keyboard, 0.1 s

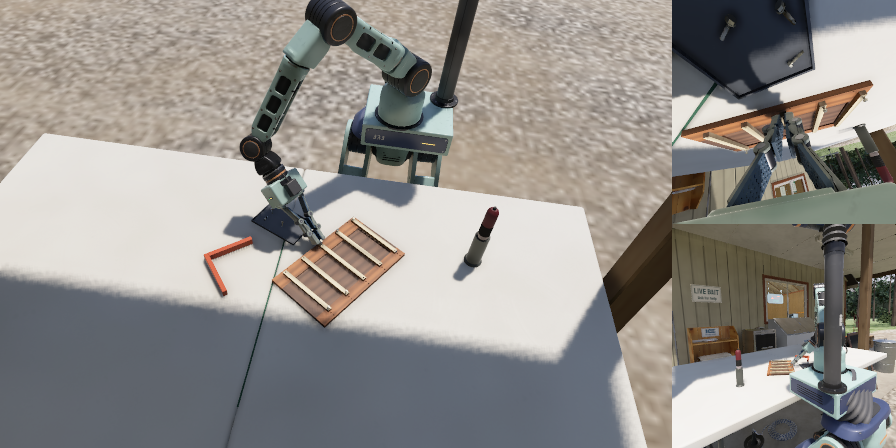R -4 995 835, 56 70 -45, 65 -4 76, 7. Base. Camera 1035, 4 75 66, 100 -5 0

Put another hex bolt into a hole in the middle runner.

> f1 x1
